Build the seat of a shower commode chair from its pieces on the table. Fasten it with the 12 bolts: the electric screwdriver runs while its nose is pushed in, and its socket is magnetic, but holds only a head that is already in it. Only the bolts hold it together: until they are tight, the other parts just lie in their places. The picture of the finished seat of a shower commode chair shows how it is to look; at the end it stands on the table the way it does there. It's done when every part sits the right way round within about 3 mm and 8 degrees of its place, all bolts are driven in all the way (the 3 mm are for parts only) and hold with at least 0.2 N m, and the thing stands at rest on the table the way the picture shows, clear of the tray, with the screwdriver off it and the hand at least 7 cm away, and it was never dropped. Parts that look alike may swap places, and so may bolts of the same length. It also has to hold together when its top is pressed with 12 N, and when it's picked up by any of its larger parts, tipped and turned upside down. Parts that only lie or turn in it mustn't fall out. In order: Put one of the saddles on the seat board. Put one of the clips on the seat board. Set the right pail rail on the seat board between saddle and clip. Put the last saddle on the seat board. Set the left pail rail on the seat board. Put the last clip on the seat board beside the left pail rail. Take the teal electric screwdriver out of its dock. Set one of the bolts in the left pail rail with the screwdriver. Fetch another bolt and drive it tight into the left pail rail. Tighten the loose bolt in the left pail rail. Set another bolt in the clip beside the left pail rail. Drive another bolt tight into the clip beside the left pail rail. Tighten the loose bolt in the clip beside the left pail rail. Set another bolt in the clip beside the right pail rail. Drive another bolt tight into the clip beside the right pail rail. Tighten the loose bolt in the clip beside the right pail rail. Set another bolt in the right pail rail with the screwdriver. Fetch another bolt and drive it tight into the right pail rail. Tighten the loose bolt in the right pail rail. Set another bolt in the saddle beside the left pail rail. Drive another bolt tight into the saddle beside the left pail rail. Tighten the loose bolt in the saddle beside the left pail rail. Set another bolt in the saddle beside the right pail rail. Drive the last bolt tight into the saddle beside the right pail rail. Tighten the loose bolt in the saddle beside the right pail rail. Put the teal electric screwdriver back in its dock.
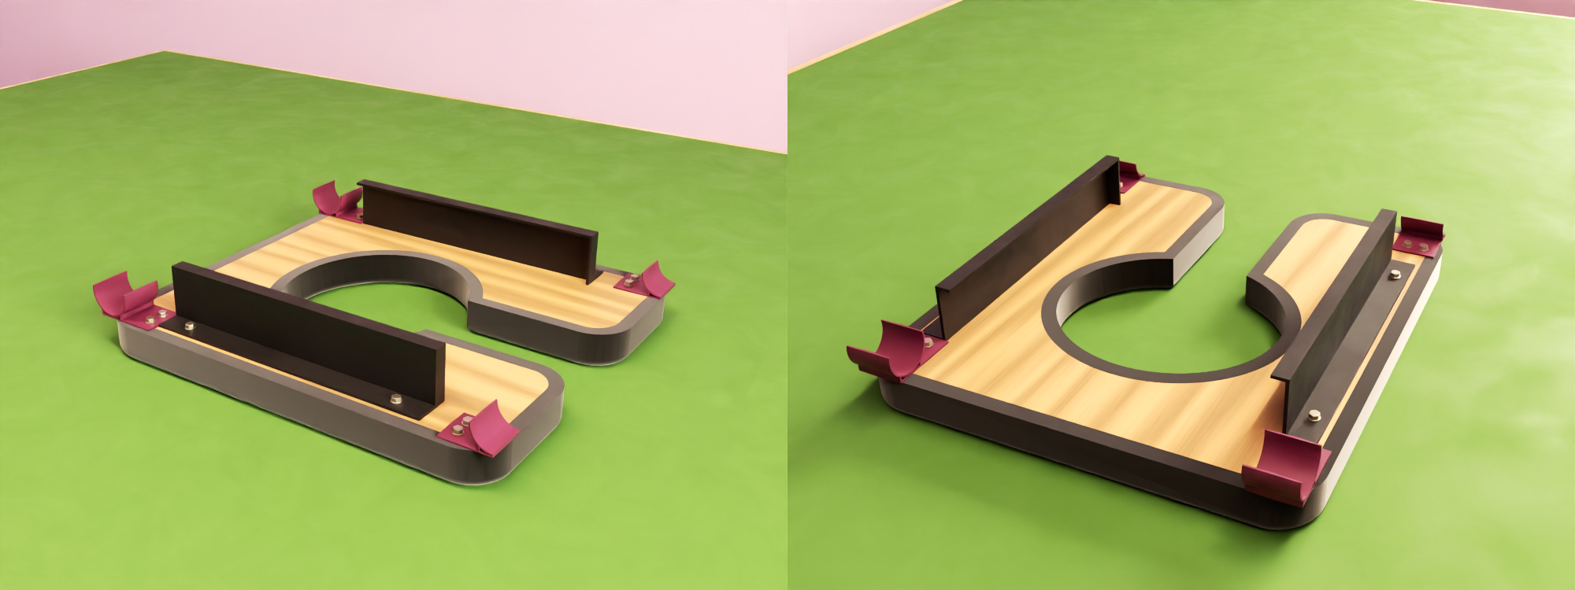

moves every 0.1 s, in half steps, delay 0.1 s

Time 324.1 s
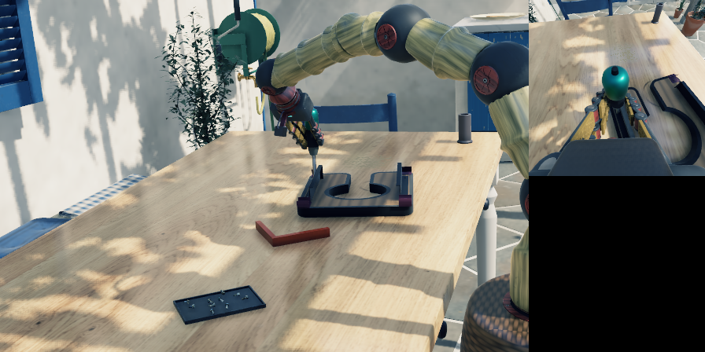C515 R520610742532569565590501456030e562535618

hold
hold
hold
hold
R503504497
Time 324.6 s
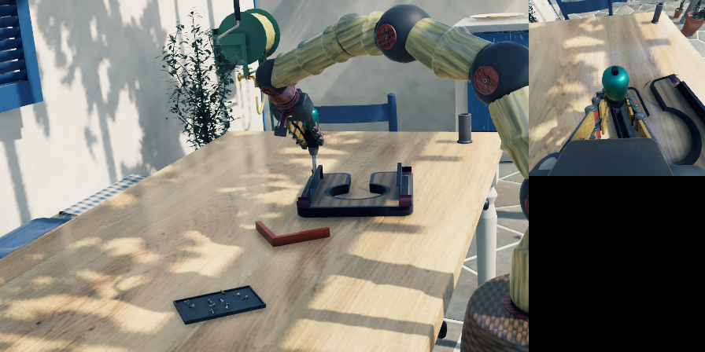C515 R520610742532569565590501456030e562535618

R501498499
R501498493504500498500
R500498486511500497500
R498500476521500495500
R498504470527500495500
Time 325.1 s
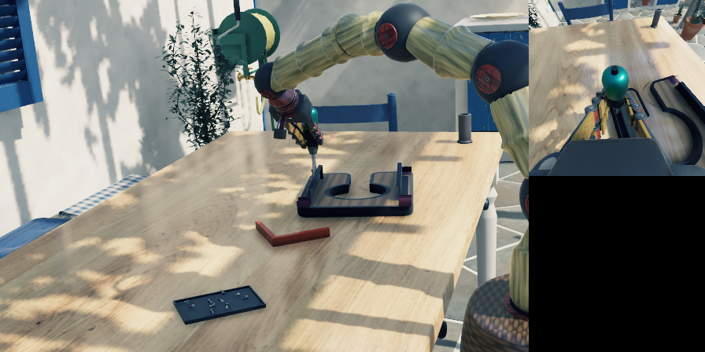C515 R519609740533565569590502456030e562534616

R497508468527500495500
R497508468527500495500
R496510466525502493500
R496508466524502495500
R498504473517502497500
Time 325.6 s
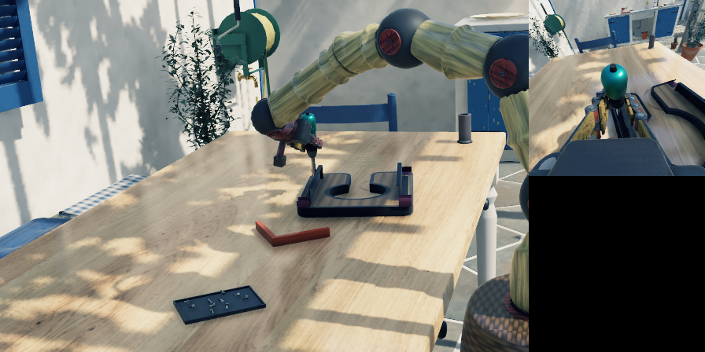C515 R518611733535540585590510458030e561536608

R499498480507500498500
R502492489
R503488491
R501488496500502500500
hold
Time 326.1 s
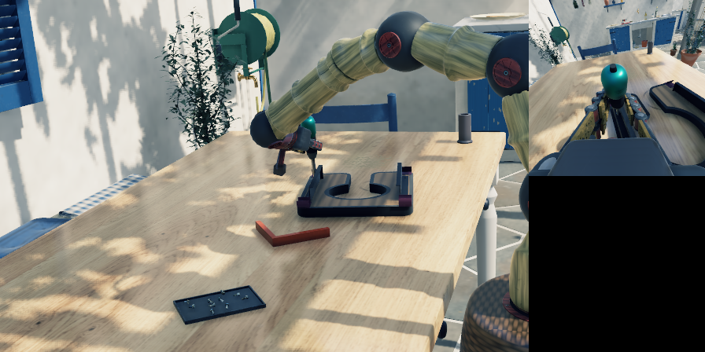C515 R518611730536535587590511458030e560537606

hold
hold
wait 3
R501494499
R500490497
R497482492497500500500
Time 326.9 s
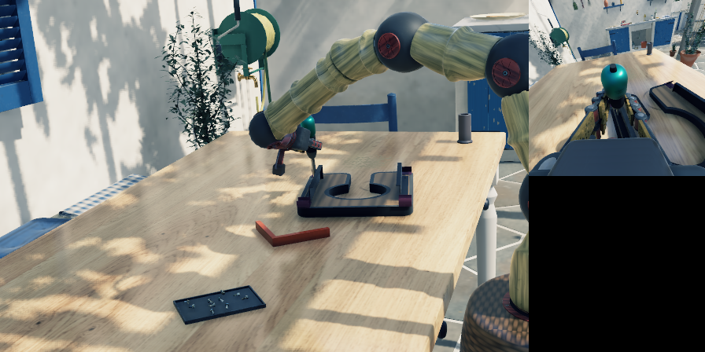C515 R517611730536534587590511458030e560538606

R494476480492504503500
R490470464486510506500
R485470445479514508500
R482472434473516508500
R485480428472518509500
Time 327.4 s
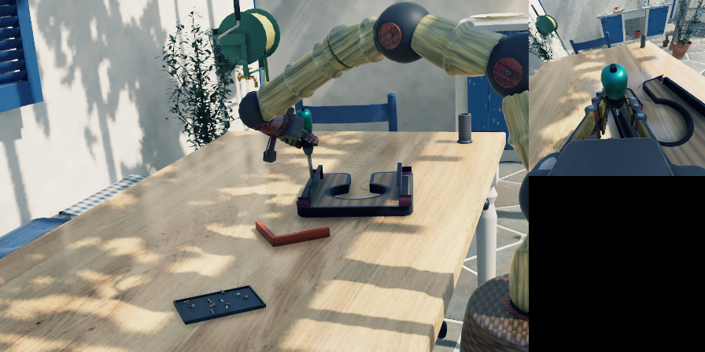C515 R514605721540546579586509451030e560533603

R489488430472518509500
R493496434472518507500
R497502442475516507500
R498508452480512506500
R499508466486508503500
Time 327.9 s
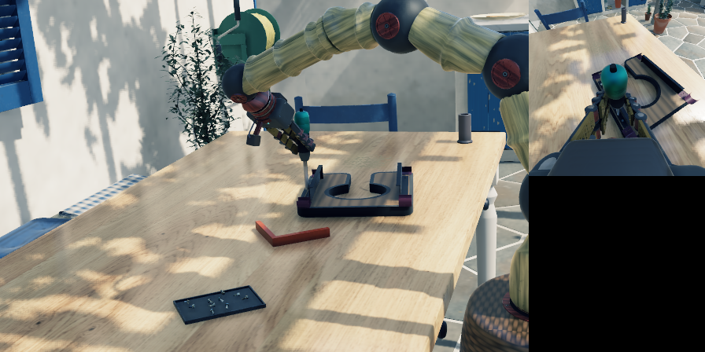C515 R512605705546566559578502437030e558528600

R501506482492506503500
R503504491
hold
hold
hold
